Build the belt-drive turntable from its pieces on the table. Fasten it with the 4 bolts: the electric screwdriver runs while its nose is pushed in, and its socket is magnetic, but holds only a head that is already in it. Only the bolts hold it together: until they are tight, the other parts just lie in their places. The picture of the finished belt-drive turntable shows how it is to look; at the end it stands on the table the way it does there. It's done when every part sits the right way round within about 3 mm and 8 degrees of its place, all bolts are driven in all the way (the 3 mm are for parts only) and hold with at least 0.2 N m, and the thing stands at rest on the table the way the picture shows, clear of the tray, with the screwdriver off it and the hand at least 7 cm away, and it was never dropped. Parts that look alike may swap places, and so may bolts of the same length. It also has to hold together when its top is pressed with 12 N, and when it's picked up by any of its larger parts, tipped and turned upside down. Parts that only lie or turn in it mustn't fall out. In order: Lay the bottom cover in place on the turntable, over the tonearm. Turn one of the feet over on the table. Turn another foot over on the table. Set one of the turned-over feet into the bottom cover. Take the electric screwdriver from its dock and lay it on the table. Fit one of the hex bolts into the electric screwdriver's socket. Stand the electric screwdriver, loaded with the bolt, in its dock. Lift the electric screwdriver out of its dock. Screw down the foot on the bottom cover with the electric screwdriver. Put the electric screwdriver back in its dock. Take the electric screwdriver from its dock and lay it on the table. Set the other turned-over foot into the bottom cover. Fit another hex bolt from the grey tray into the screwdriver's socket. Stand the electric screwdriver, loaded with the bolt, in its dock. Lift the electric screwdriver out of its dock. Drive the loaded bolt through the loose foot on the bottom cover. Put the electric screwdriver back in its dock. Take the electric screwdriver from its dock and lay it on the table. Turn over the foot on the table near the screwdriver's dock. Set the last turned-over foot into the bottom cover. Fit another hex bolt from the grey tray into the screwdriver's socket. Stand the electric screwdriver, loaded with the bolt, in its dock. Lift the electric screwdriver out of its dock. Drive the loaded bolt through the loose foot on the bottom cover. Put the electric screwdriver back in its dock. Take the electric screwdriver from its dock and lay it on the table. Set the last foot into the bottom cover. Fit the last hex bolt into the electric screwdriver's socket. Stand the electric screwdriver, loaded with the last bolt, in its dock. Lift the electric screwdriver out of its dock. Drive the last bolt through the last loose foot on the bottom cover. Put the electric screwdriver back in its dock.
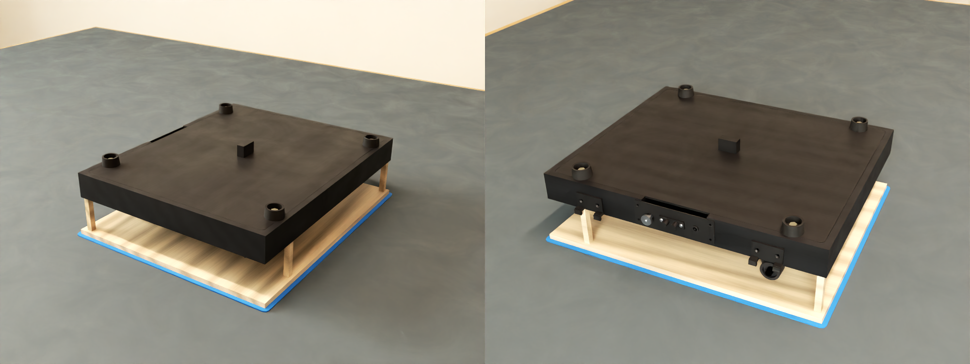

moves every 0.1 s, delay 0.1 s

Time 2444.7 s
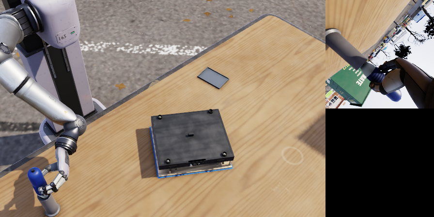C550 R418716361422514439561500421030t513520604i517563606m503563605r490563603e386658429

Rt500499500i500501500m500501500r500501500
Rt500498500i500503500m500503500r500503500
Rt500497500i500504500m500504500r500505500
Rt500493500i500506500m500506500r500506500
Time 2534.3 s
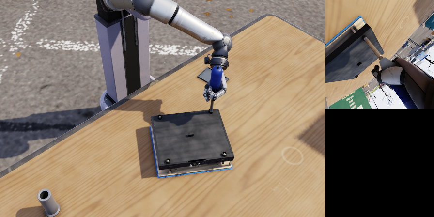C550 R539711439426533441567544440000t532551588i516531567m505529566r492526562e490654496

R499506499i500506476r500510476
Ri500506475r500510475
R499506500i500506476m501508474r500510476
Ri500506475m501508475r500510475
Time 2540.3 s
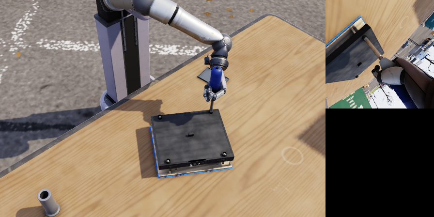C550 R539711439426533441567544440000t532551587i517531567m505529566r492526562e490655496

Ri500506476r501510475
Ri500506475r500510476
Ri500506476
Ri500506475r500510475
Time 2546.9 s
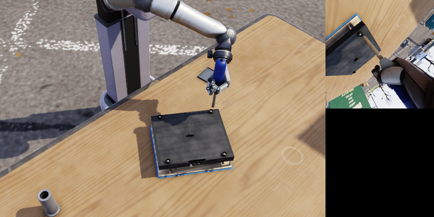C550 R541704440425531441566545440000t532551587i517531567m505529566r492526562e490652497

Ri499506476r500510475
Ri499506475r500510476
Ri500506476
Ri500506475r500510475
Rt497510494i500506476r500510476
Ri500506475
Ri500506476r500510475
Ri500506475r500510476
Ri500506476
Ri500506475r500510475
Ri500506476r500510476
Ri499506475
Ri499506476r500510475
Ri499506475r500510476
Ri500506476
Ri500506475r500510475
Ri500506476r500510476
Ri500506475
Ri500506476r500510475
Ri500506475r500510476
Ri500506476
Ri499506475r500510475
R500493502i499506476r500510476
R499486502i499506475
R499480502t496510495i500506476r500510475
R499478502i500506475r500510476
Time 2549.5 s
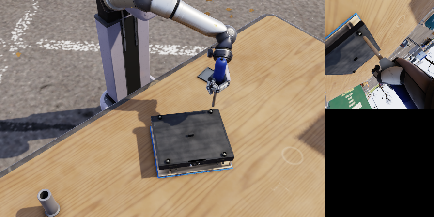C550 R541701440425531441566545440000t532551587i516531567m505529566r492526562e490651498

R500482502i500506476
Ri500506475r500510475
Rt496511494i500506476r500510476
Ri500506475
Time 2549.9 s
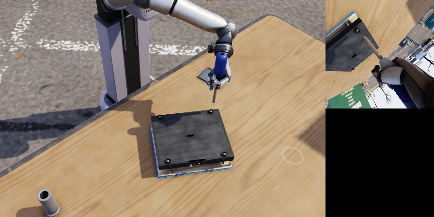C550 R541697440425531441566545440000t532551587i517531567m505529566r492526562e489649499

R500497502i500506476r500510475
Ri499506475r500510476
Ri499506476
Ri499506475r500510475
Ri500506476r500510476
Ri500506475
Ri500506476r500510475 B499497500
Ri500506475r500510476 B497490500
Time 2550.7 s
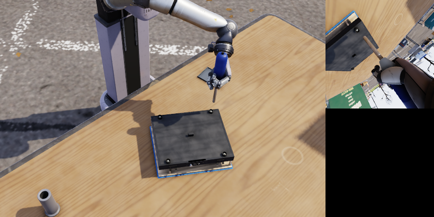C550 R541697440425531441566545440000t532551587i517531567m505529566r492526562e489649499

Ri500506476 B493479500
Ri500506475r500510475 B490468500
Ri500506476r500510476 B486458500
Ri500506475 B484450500
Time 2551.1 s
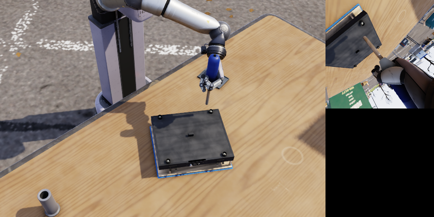C550 R530697436425530441566545440000t532551587i517531567m505529566r492526562e478649494

Ri500506476r500510475 B482443501
Ri499506475r499510476 B480438501
Ri499506476 B479434501
Ri499506475r500510475 B478433500
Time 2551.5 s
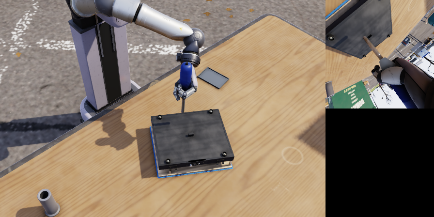C550 R506697425426531441566545440000t532551587i516531567m505529566r492526562e454649483

Ri500506476r500510476 B478433500
Ri500506475 B478435500
Ri500506476r500510475 B480438501
Ri500506475r500510476 B482443501
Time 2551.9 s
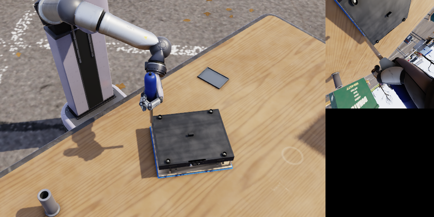C550 R480697414426531441566545440000t532551587i517531567m505529566r492526562e428649473

Ri500506476 B485450500
Ri500506475 B487459500
Ri500506476 B490469500
Ri500506475r500510475 B493480500
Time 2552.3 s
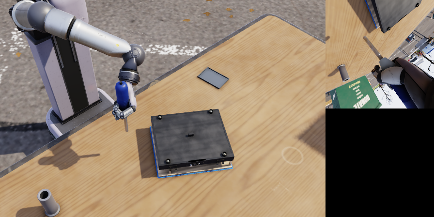C550 R463697407426531441566545440000t532551587i517531567m505529566r492526562e411649465

Ri500506476r500510476 B497490500
Ri499506475
Ri500506476
Ri499506475
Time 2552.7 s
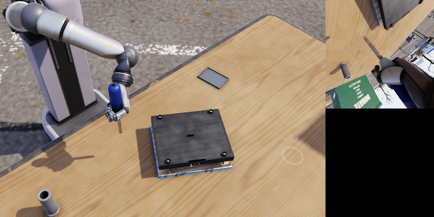C550 R461697406426531440566545440000t532551587i517531567m505529566r492526562e409649464

Ri500506476r501510475
Ri500506475r501510476
Ri500506476
Ri500506475r500510475
Ri500506476r500510476
Ri499506475
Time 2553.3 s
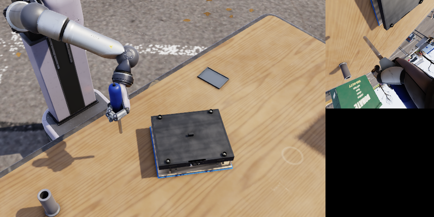C550 R461697406426531441566545440000t532551587i517531567m505529566r492526562e409649464

Ri499506476r500510475
Ri499506475r500510476
Ri500506476
Ri500506475r500510475
Ri500506476r500510476
Ri500506475
Ri500506476r500510475
Ri500506475r500510476
Ri500506476
R497498498i499506475r500510475
R492498494i499506476r500510476
R484498486i499506475
R477499479i500506476r500510475
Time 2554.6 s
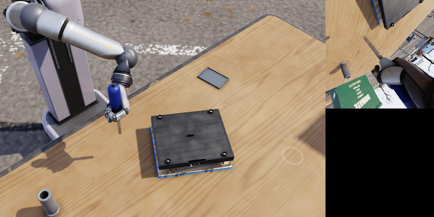C550 R459697404426531440566545440000t532551587i516531567m505529566r492526562e407649463

R469499470i500506475r500510476
R463498464501500500500i500506476e471500485
R457497458i500506475r500510475
R453496456i500506476r500510476
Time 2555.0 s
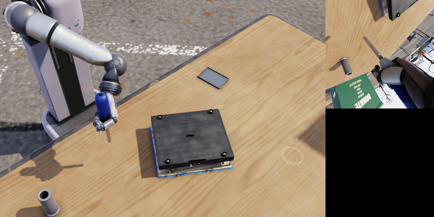C550 R449697394426531441566545440000t532551587i517531567m505529566r492526562e400648459

R451497455i500506475
R452497455501500500500i500506476r500510475e467506485
R452497455i500506475r500510476
R453497454i500506476
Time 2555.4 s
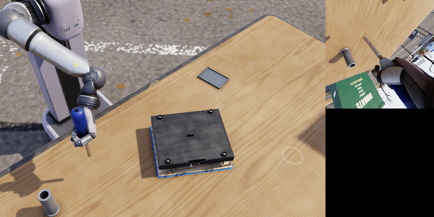C550 R435697379425531441566546440000t532551587i517531567m505529566r492526562e390649455

R453499454i499506475r500510475
R455499456501499500500i499506476r500510476
R459500459i499506475e482515490
R462499462i500506476
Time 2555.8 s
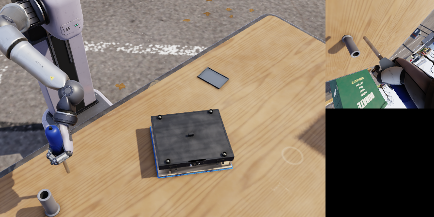C550 R421697365425531441566547441000t532551587i516531567m505529566r492526562e384653452

R467498467i500506475
R472498472i500506476r500510475
R477497478i500506475r500510476
R482498483i500506476
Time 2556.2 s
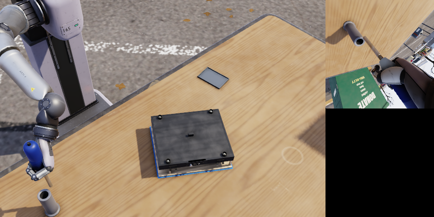C550 R412697355425531441566547441000t532551587i517531567m505529566r492526562e381657449

R488497489i500506475
R493498495i500506476
Ri500506475r500510475
Ri500506476r500510476
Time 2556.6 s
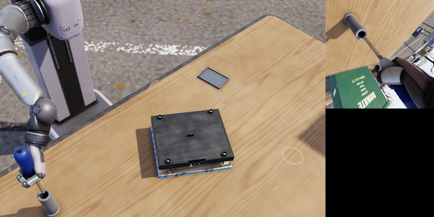C550 R409697352425531441566547441000t532551587i517531567m505529566r492526562e381658449

Ri500506475
Ri500506476
Ri499506475r500510475
Ri499506476r500510476
Ri499506475
Ri500506476
Ri500506475m502508475r500510475
Rt497511494i500506476r500510476
Ri500506475
Ri500506476
Ri500506475r500510475
Ri500506476m501508475r500510476
Ri500506475
Ri500506476
Ri499506475r500510475
Rt496511494i499506476r500510476
Ri499506475
Ri500506476
Ri500506475r500510475
Ri500506476r500510476
Ri500506475
Rt495511493i500506476
Ri500506475
Ri500506476r500510475
Rt496511494i499506475r500510476
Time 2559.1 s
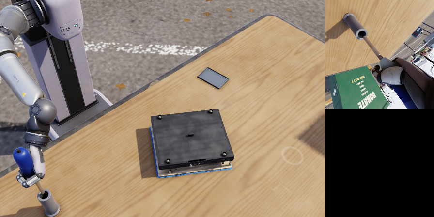C550 R409697352426531441566547441000t532551587i517531567m505529566r492526562e381658449

Ri500506476
Ri499506475
Ri500506476r500510475
Ri500506475r500510476
Ri500506476m500508475
Ri500506475
Ri500506476r500510475
Ri499506475r500510476
Ri500506476m501508475
Ri500506475
Ri500506476
Ri499506475r500510475
Ri500506476r500510476
Ri500506475m502508475
Ri500506476
Ri500506475
R500501502i500506476r500510475
R499507503500501499500i499506475r500510476
R499517503i499506476
R499527503i499506475
R500536502i500506476e501516495
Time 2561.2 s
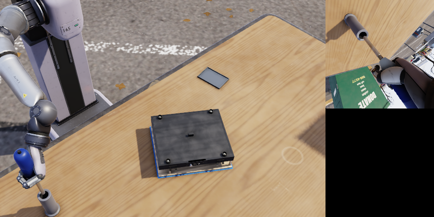C550 R409700352425531441566547441000t532551587i516531567m505529566r492526562e381660448

R500542502t497511494i500506475r500510475
R500543502i500506476r500510476
R500539502i500506475
R500532502i500506476
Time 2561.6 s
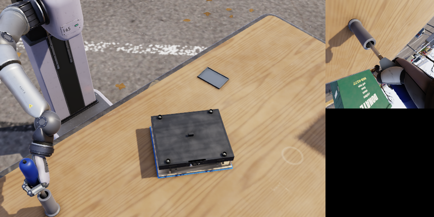C550 R408713352425531442566547441000t533551587i517531567m505529566r492526562e382665447

R500525502i500506475m501508475
R499517502t496511494i500506476
Ri499506475r500510475
R500503502i499506476r500510476
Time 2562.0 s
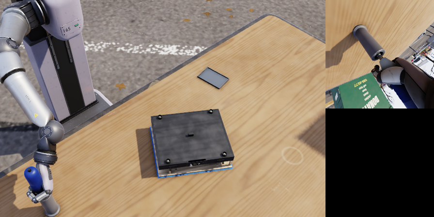C550 R408722352425531442566547441000t533551587i517531567m505529566r492526562e384668446

Ri499506475
Ri500506476
Ri500506475r500510475
Ri500506476
Ri500506475r500510476
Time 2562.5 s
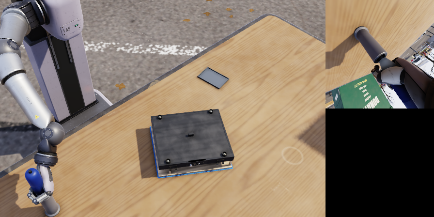C550 R408722352425531442566547441000t532551587i517531567m505529566r492526562e384668446

Ri500506476
Ri500506475
Ri500506476
Rt495511494i500506475
Ri500506476
Ri499506475
Ri499506476
Ri499506475
Ri500506476
Ri500506475
Ri500506476
Ri500506475
Rt496511493i500506476
Ri500506475
Ri500506476
Ri500506475
Ri500506476
Ri499506475
Ri500506476
Ri500506475
Rt497510495i500506476
Ri499506475
Ri500506476
Ri499506475
Rt496511494i500506476
Ri500506475
Ri500506476
Ri500506475
Ri500506476
Ri499506475
Ri499506476
Ri499506475
Ri500506476
Ri500506475
Ri500506476
Ri500506475
Ri500506476
Ri500506475
R500498502i500506476
Ri500506475
R500499502i500506476
R500500502i499506475
R500501502i499506476
R500501502i499506475m500508475
R500501502i500506476
